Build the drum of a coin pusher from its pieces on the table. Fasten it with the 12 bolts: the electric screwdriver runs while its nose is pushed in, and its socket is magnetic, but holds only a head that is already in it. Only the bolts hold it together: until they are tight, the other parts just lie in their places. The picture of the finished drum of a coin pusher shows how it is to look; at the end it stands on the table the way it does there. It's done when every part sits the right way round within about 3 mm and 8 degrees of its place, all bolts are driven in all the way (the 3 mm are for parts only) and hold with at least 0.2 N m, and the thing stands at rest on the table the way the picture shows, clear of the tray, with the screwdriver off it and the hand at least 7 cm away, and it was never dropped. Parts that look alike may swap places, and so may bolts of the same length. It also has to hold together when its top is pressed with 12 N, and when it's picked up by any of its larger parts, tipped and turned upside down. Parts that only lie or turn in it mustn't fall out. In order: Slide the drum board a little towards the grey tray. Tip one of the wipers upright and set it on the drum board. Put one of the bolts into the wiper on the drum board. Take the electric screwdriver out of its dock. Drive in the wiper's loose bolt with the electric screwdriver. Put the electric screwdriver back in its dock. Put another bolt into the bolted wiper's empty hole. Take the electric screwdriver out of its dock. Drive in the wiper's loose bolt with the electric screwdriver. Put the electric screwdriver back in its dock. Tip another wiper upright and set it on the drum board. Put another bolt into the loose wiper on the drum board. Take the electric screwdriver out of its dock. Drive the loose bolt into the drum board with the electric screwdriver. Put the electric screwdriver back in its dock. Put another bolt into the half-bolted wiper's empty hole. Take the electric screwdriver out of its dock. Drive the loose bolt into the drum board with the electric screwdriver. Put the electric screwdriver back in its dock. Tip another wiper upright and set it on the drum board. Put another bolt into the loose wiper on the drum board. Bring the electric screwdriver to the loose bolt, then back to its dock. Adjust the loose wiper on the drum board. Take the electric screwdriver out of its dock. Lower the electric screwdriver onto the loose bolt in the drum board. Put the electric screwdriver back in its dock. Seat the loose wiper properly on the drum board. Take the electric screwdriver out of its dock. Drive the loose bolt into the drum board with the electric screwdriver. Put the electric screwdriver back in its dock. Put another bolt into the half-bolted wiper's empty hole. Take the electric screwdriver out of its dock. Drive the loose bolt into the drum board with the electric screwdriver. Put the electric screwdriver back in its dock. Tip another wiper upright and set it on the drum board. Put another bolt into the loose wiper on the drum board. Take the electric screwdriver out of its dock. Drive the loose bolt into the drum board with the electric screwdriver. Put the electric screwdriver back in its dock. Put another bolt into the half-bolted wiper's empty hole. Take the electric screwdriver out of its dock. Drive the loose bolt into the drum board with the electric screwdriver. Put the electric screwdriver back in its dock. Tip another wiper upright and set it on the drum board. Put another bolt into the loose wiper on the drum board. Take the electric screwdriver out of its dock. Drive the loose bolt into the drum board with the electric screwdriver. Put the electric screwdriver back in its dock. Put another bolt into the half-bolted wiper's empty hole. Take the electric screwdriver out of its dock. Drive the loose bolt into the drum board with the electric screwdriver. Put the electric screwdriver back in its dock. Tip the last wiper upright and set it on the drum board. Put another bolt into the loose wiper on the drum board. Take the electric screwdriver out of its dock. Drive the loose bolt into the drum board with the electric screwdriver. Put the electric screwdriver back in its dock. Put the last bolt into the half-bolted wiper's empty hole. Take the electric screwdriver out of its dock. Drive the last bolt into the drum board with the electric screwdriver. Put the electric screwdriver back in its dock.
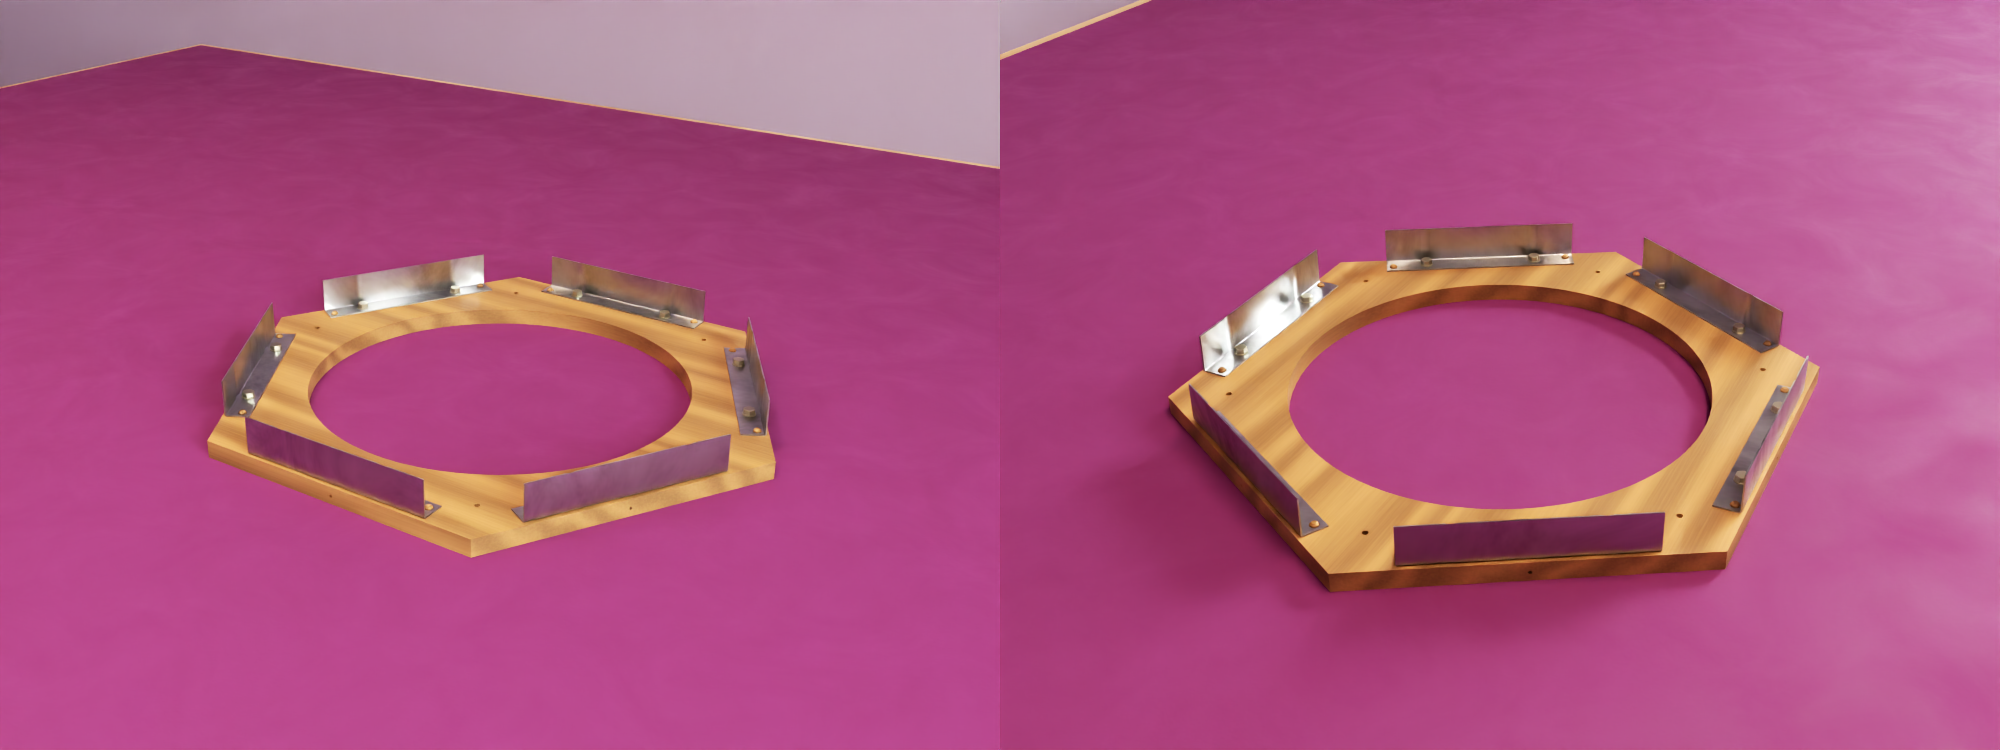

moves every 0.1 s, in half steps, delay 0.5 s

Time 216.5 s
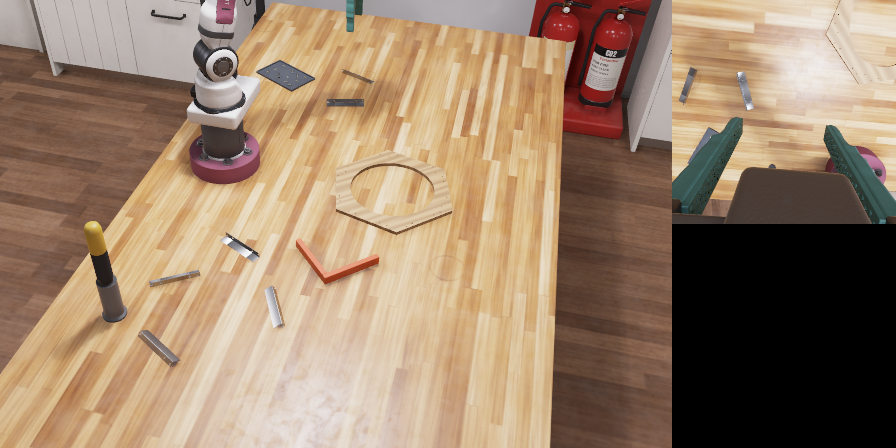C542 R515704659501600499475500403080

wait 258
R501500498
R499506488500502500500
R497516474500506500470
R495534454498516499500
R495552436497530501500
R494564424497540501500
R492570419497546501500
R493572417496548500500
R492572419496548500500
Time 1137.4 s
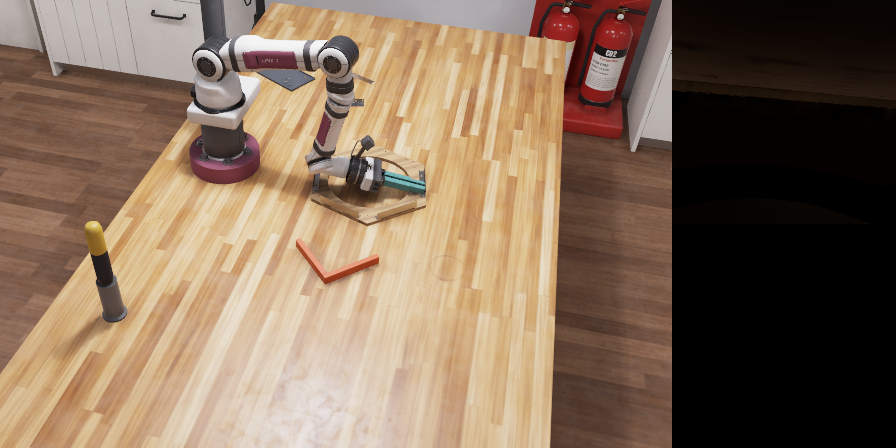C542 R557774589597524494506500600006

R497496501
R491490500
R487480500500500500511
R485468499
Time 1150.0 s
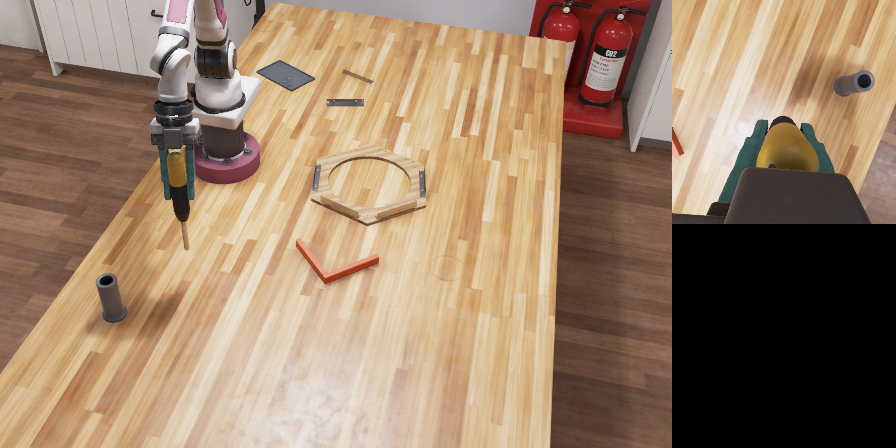C542 R433722515500595470400498493031

R596506559501466498500
R596506559504466497500
R596506559504466497500
R595506561502464496500
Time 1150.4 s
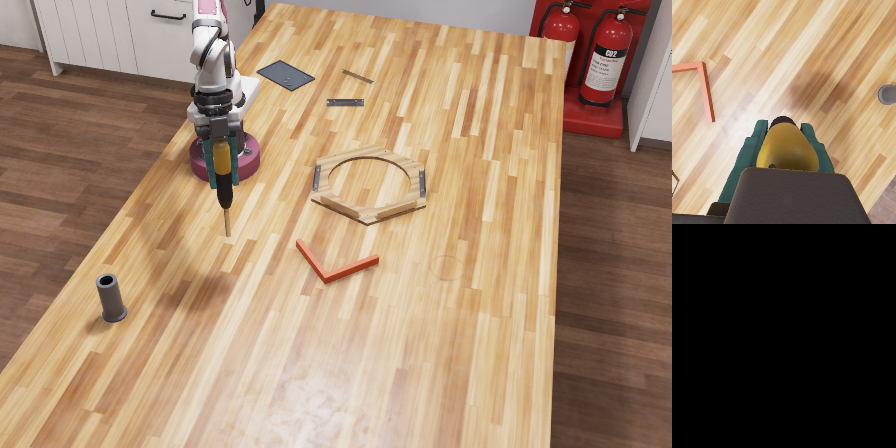C542 R454724528508596472406498467031

R595506561501464498500
R595508561501466498500
R593510560502466496500
R593508560502464496500
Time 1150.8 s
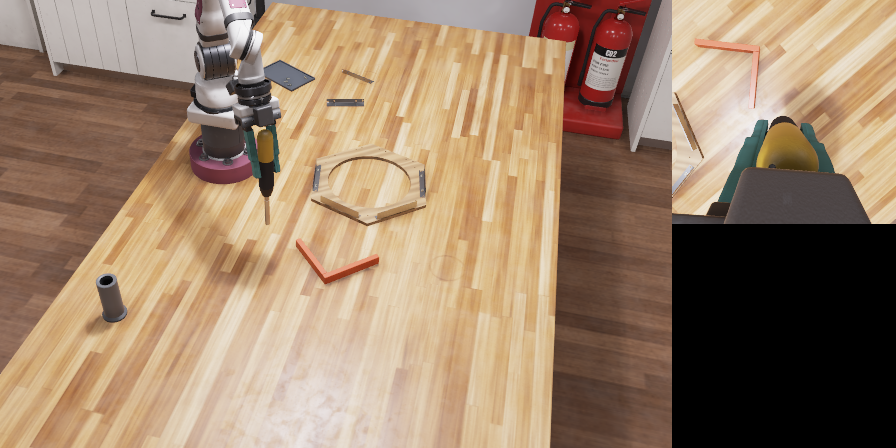C542 R472725539513596474415498448031

R594506558503464499500
R595506561503466499500
R596506559502466496500
R595506561502466496500
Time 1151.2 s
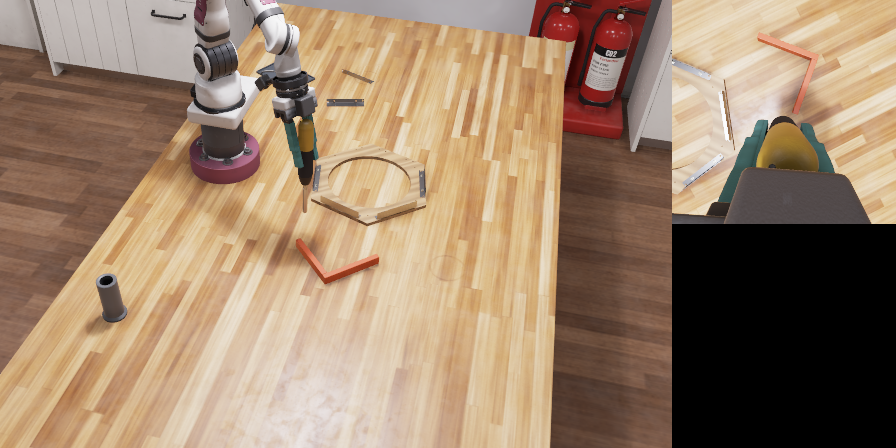C542 R493728552520596479432498427031

R595508561501466498500
R595508561501466498500
R595508561502466496500
R597508561502468496500
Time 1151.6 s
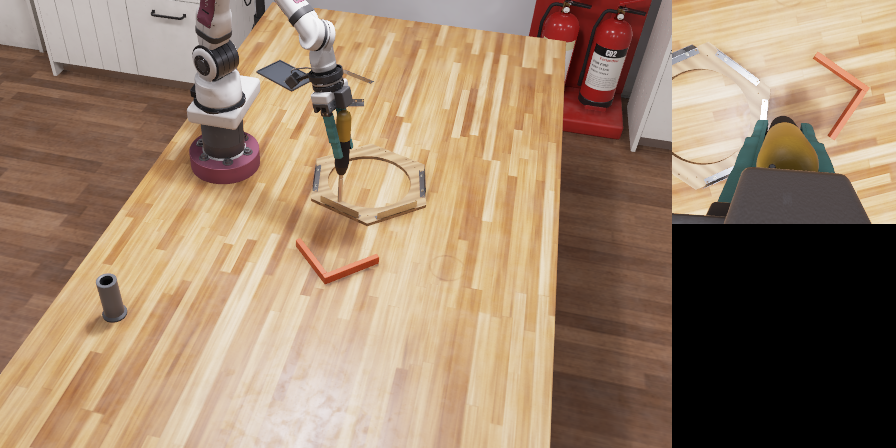C542 R510729562523596484449498414031

R596510559501470498500
R588510553501476498500
R576512545502486496500
R553516532502492496500
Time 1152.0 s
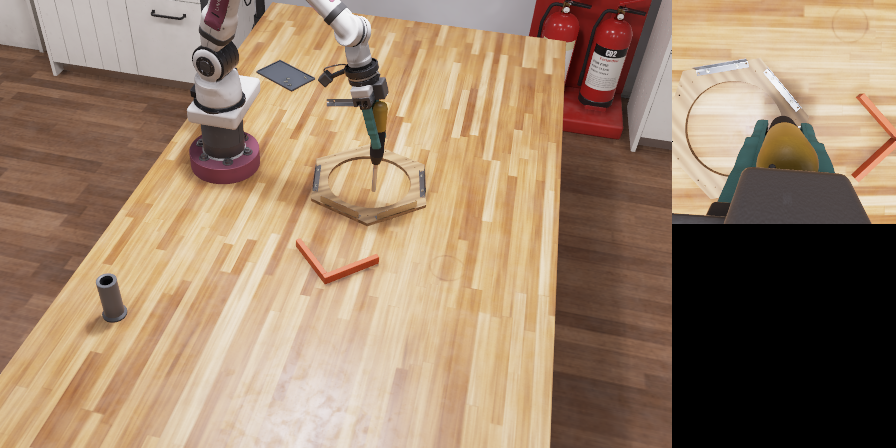C542 R532731576527596491473498404031

R529522518
R510516507
R504506502
hold
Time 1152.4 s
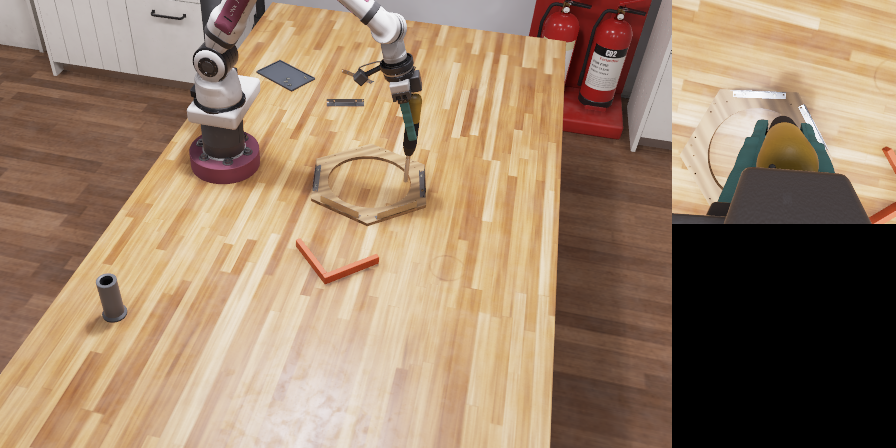C542 R551734588528596496491499400031

hold
hold
hold
hold
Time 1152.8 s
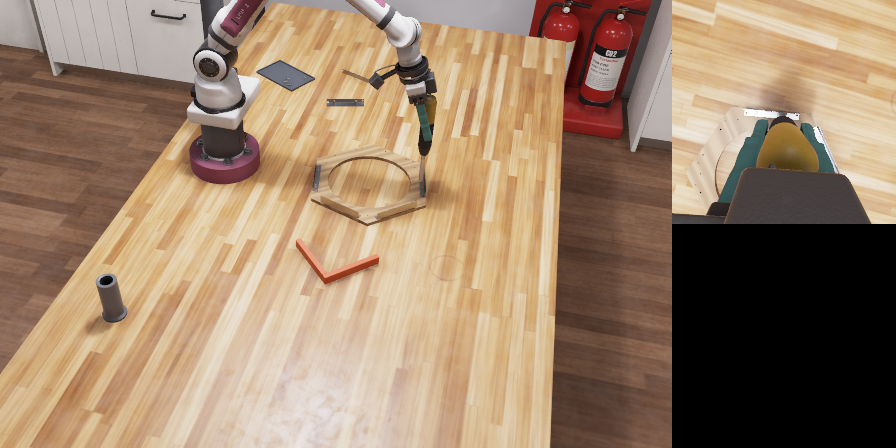C542 R556737591529596497493499400031

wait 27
R500500500
R502508492
R505518485
R506518483
R503510488
hold
R500498500
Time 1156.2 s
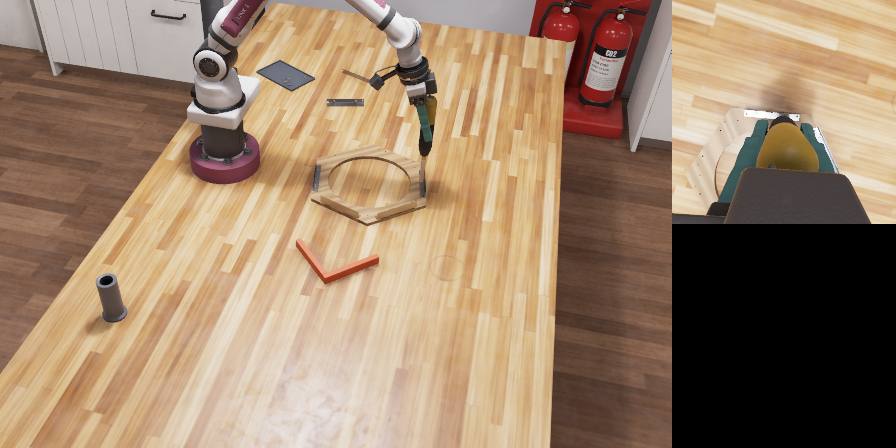C542 R556738590529596497493499400031

hold
hold
hold
hold
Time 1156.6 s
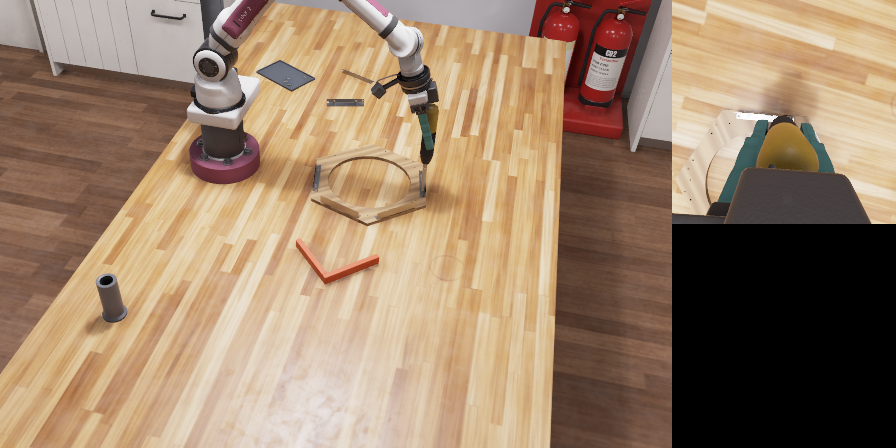C542 R557741588529596497493499400031

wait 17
R500500500
R500504500
R500506500
hold
hold
hold
hold
hold
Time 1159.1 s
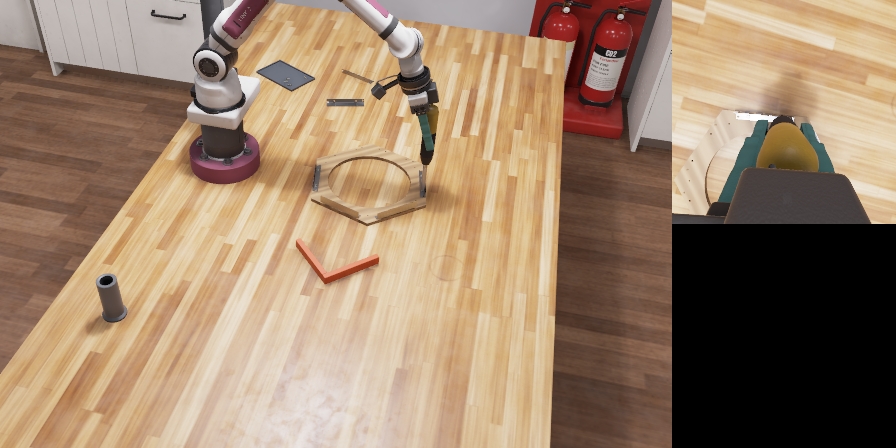C542 R557742588529596497493499400031

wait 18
R500504500
R500506500
R500508500
hold
R500506500
hold
hold
hold
hold
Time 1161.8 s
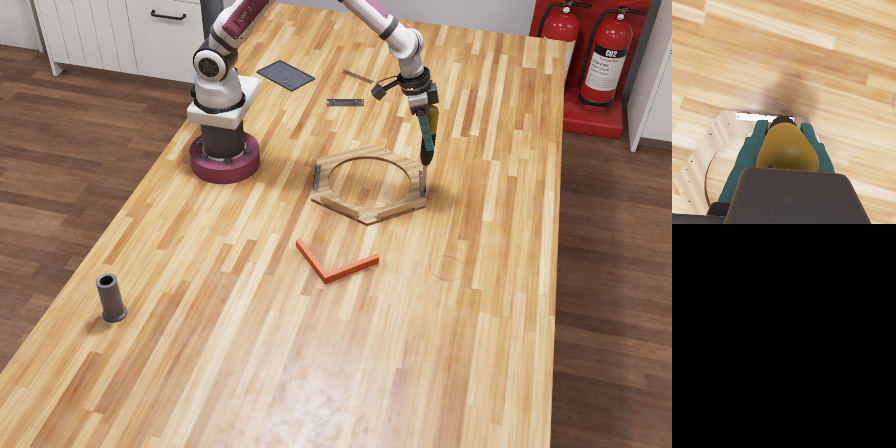C542 R557742588529596497493499400031

hold
hold
hold
R500506500
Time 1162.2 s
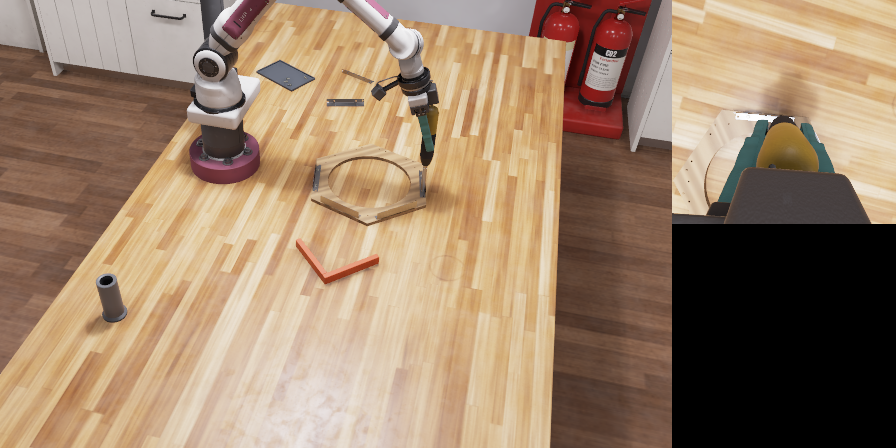C542 R557742588529596497493499400031

hold
R500506500
hold
hold
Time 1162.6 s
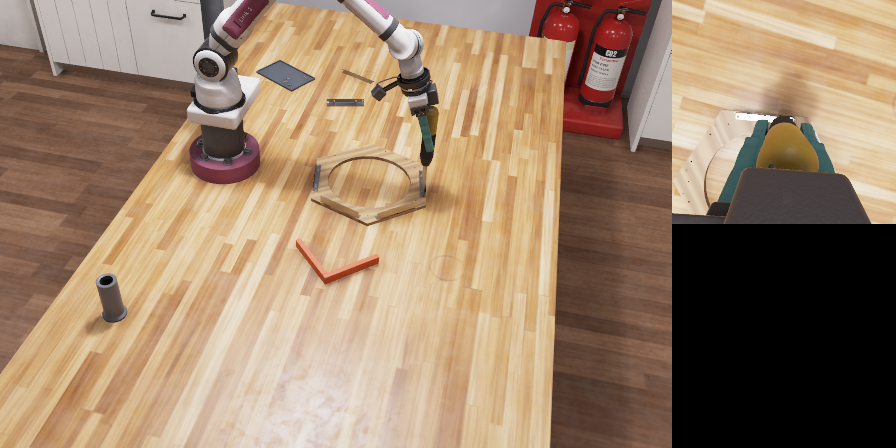C542 R557742588529596497493499400031

hold
hold
hold
R500506500
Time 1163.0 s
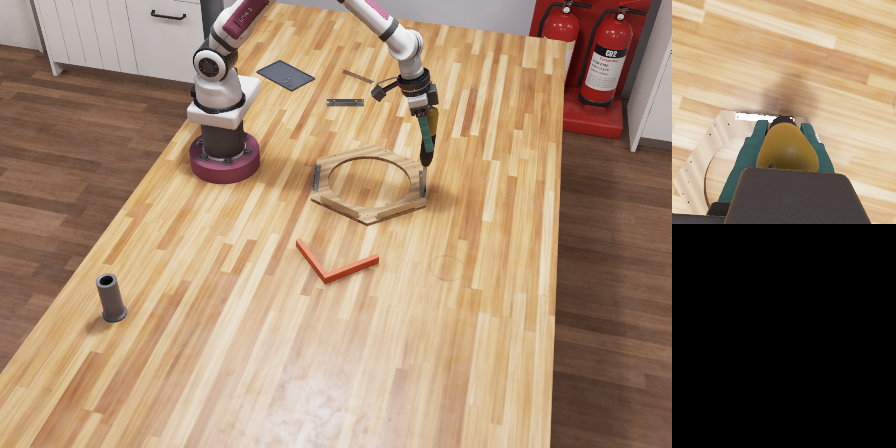C542 R557743588529596497493499400031

hold
hold
hold
hold
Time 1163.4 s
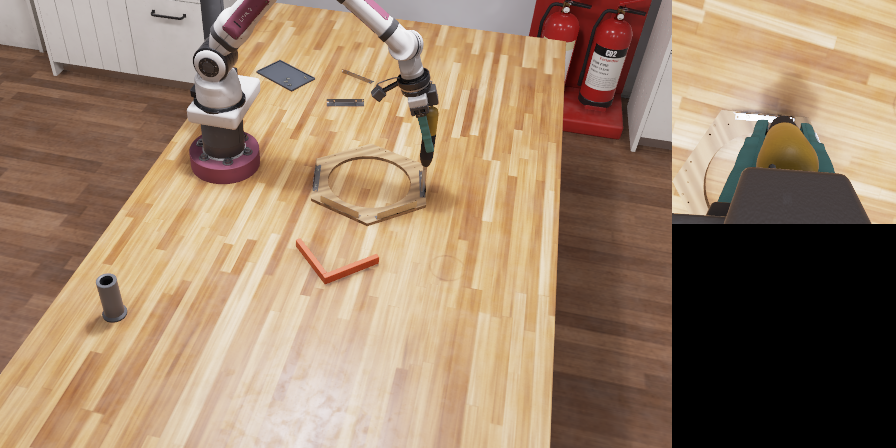C542 R557743588529596497493499400031

hold
hold
R500506500
hold
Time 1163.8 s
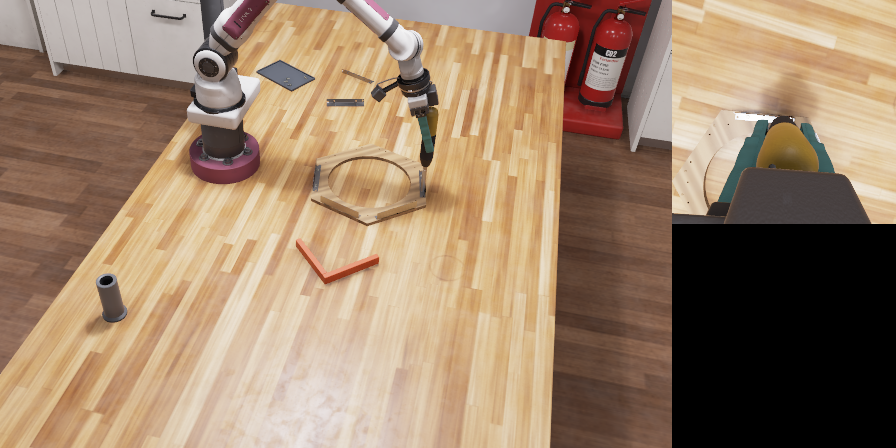C542 R557743588529596497493499400031

hold
hold
hold
hold
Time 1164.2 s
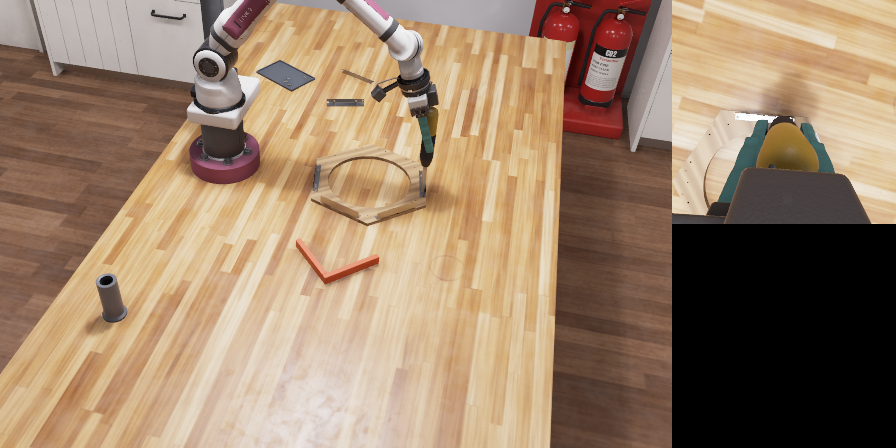C542 R557743588529596497493499400031

R500506500
hold
hold
hold
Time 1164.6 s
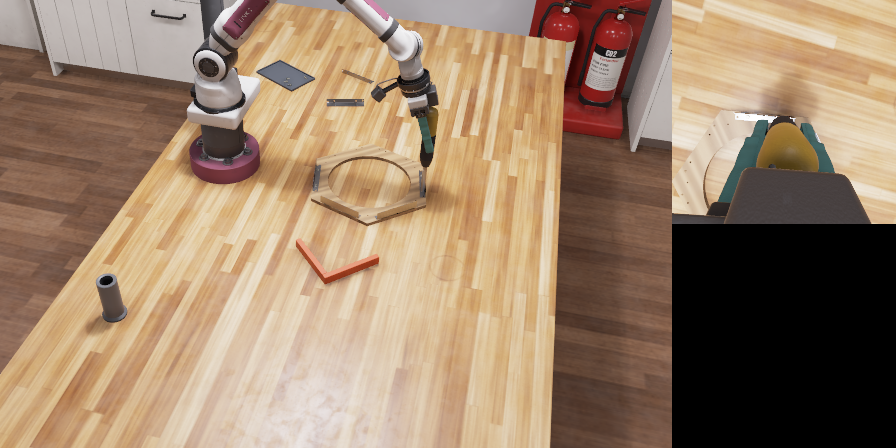C542 R557743588529596497493499400031

hold
R500506500
hold
R500506500
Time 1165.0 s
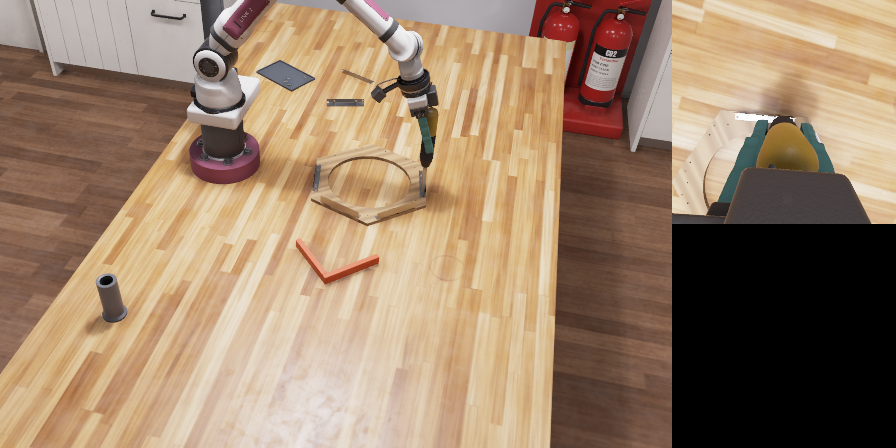C542 R557743588529596497493499400031

hold
hold
hold
hold
